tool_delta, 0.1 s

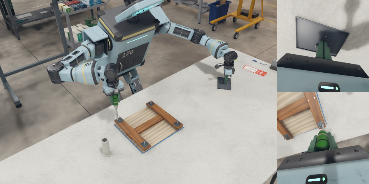R -176 931 1151, 0 100 0, -86 0 -51, 31. L 600 1107 1561, 0 100 0, 20 0 98, 2. Base. Camera 1122, -3 60 80, 100 4 0

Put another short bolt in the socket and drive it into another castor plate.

R488488499500500500469 L500500500500500500499 B500500500
